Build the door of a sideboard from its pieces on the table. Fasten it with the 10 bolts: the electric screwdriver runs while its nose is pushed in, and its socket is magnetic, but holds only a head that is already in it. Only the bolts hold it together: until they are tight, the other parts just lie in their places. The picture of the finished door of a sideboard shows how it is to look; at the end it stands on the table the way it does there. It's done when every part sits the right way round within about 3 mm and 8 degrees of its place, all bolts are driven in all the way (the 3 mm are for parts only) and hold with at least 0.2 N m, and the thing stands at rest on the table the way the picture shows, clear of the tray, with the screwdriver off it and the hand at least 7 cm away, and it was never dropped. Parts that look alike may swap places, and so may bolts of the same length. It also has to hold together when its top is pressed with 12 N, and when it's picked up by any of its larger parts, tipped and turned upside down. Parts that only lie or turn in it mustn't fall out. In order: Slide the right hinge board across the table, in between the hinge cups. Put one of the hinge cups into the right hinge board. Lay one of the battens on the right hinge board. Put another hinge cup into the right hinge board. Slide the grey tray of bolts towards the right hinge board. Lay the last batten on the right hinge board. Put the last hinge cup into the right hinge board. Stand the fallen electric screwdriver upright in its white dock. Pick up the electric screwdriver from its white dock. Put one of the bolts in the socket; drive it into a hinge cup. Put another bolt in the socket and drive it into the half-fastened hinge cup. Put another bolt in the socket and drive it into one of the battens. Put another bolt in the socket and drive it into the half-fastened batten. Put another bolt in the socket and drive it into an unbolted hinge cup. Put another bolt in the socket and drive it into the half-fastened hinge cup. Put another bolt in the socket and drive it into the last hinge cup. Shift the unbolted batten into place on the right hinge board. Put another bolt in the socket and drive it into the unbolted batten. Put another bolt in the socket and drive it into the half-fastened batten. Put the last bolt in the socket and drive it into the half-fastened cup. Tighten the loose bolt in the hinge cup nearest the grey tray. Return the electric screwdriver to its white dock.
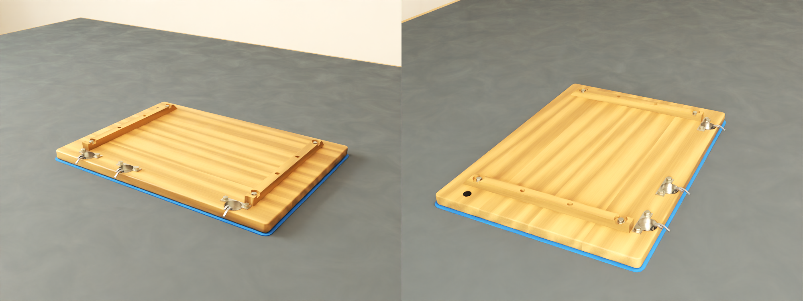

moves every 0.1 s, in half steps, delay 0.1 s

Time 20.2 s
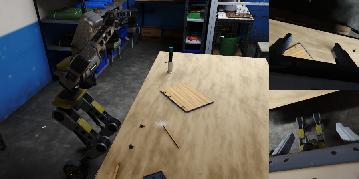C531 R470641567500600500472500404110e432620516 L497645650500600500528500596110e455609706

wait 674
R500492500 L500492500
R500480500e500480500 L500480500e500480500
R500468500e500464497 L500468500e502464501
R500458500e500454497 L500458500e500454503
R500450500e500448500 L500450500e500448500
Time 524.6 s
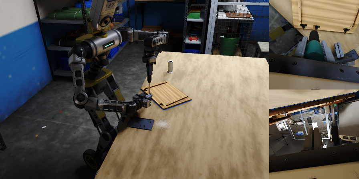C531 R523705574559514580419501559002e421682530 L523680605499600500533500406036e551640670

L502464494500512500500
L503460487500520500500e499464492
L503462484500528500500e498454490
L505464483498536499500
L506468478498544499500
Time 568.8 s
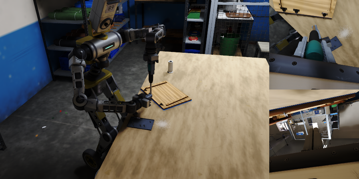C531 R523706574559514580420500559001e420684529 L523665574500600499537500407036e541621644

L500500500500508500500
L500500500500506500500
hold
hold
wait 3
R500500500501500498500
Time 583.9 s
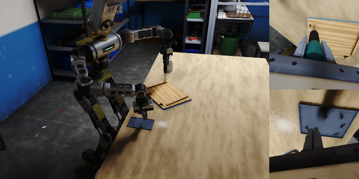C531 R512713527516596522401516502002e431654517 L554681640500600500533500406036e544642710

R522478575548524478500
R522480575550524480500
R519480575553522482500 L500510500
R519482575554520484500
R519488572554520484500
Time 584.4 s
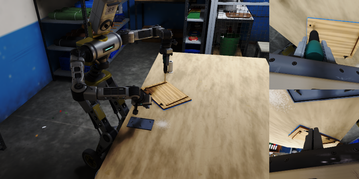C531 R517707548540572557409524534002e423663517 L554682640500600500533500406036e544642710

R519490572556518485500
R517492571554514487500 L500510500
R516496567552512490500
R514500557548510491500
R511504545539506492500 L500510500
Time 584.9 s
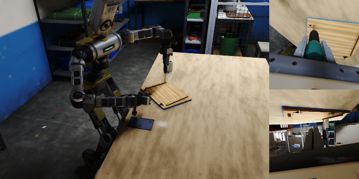C531 R521705566554536576417512554002e420676522 L554682640500600500534500406036e544642710

R508504534529504494500
R506506524518504497500
R504506514511502499500
R503504505
hold
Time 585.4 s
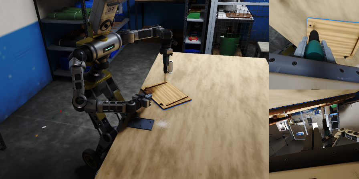C531 R523706574559514580420500560002e419686529 L554682640500600500533500406036e544642710

R500502500
hold
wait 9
L500508500
L500504500
L499500502
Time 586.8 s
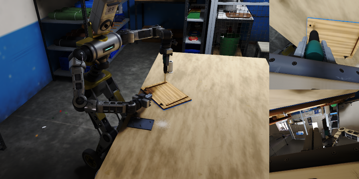C531 R523706574559514580419500559002e420686529 L554682640500600500533500406036e544642710

L499496502
L500490500
L498480499502502501500
L497466497502504501500
L494462489500508500500
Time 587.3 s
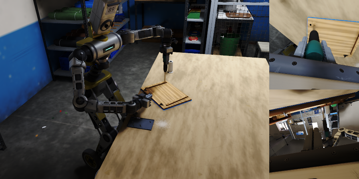C531 R523706574559514580419500559002e420686529 L554678640500600501532501405036e544641709

L492464479498516499500
L485464468500524500500
L479464457500532500500e514474457
Re501494496 L474466445500542500500e515464449
L469472435500550500500e513460442
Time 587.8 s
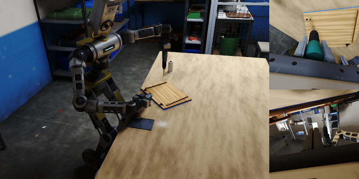C531 R523706574559514580419500559002e420686529 L550669632500600500511500401036e547637701

L466476430500554500500e511464435
L463478427497558500500e507464432
L464478426497558500500
L464478426500558500500e499472422
L465480424500558500500e492462424
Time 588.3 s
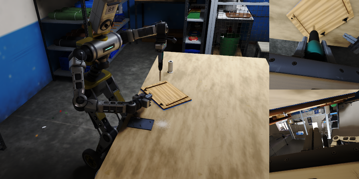C531 R523706574559514580419500559002e420685528 L541663612500600500458500409036e550627683

L465478424498556499500
L465478427498554499500
L464482429500552500500e482486426
L464488431500544500500
L468492437497536500500
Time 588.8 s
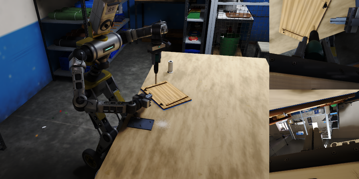C531 R523706574559514580419500559002e420685528 L532658591500600500419500442036e547621661

L468498445499528502500
L469504454500518500500
L474508463498510499500
L481510473
L487510481500500500500
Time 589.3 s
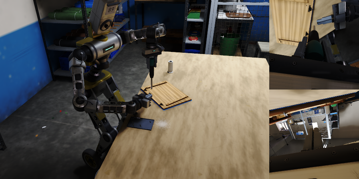C531 R523706574559514580419500559002e420685528 L524659577500600499409500459036e542621646

L489508488e492496488
L492504493
L497502497
hold
hold
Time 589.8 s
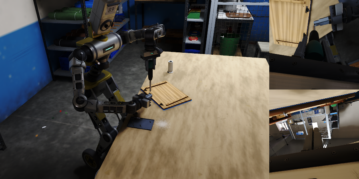C531 R523706574559514580419500559002e420686528 L522661575500600500409500458036e541621644

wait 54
L498500499
L500502497
L501504496
L500506494
L500508494
R500498500 L500508494
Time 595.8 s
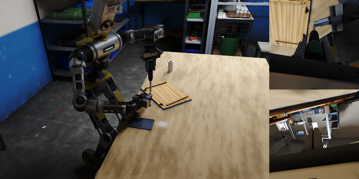C531 R523706574559514580419500559002e420686528 L522662575500600500409500458036e540621643

L501504496
L501502498
hold
hold
hold
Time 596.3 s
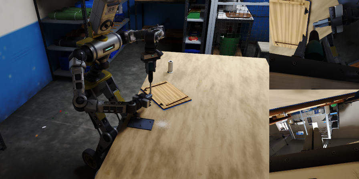C531 R523706574559514580419500559002e420685528 L523664574500600500409500458036e540622642

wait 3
L500500500
L500502500500496500500
L500504503500482500500
L500504503500470500500
L500502503500464500500
L497498500502462501500
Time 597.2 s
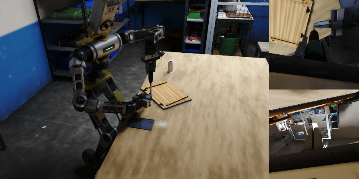C531 R523706574559514580419500559002e420685528 L523664574500600499417500444036e541623643

L497498500502462501500
L496500499500462500500
L498502499499462502500
L500500497500462503500
L501500498500462503500
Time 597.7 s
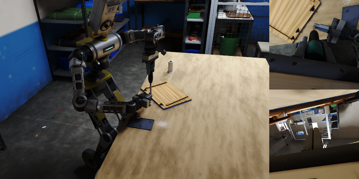C531 R523706574559514580419500559001e420685528 L523665574501600500442500418036e541622643

L501500498499462502500
L502500501499462502500
L502500504499462502500
L499500504500462500500
L497498503500462500500
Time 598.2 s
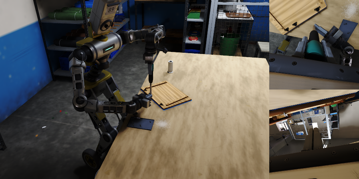C531 R523706574559514580419500559001e420685528 L523665574500600499476499403036e541622643

L496500502500462500500
L497500500502462501500
L498500499502462501500
L497500497502462501500
L498500499500462503500
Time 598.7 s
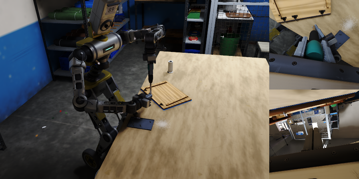C531 R523706574559514580419500559001e420685528 L523665574501600500516500401036e540621643

L500500500499464502500
L502500501499462502500
L502502501499470502500
L500502500502498501500
L499502502502518501500
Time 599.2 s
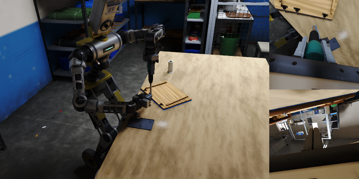C531 R523706574559514580419500559001e420685528 L523665574500600500541500409036e540621643

L499500502500506500500
L499500502500488500500
L500500500500494500500
L500500500502506501500
L500500500502508501500
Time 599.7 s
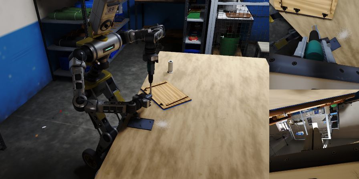C531 R523706574559514580419500559001e420685528 L523665574501600500538500408036e540621643

hold
L499500502500500500500
hold
L500500500
Le500626463
